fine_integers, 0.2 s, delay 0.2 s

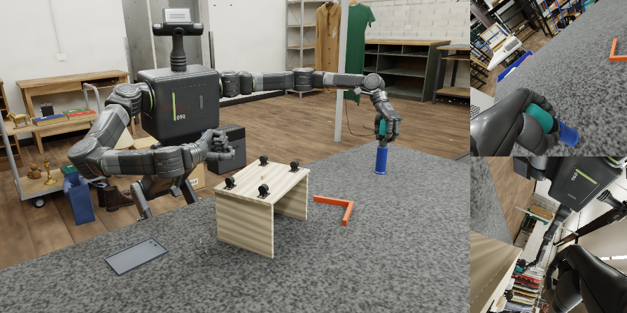R 523 -85 243, 38 91 -19, -89 41 19, 0, tips 17 39 107, 19 51 108, 6 45 63, -10 43 56, -22 42 51. L 559 581 145, -1 -10 -99, -99 17 -1, 28, tips 15 -21 124, 24 -62 125, 6 -66 125, -10 -43 56, -22 -42 51. Base. Camera 1334 -636 600, -77 52 -35, 57 82 -4
52283,-8483,24303,-8888,16503,9736,0,1750,3919,10660,1946,5118,10830,634,4538,6254,-969,4277,5629,-2161,4182,5099,55886,58127,14536,19733,-23474,1085,2753,1496,-2120,12377,2399,-6171,12539,605,-6574,12496,-1020,-4308,5610,-2196,-4185,5071,0,0,0

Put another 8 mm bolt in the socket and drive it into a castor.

52287,-8518,24302,-8872,16485,9752,0,1984,5414,9703,2265,3720,9805,629,4491,6286,-979,4297,5614,-2124,4166,5141,55919,58041,14290,19727,-23488,1081,1262,1549,-3565,11977,2350,-5818,12389,607,-5670,12095,-1015,-4280,5604,-2143,-4143,5070,1,-2,3
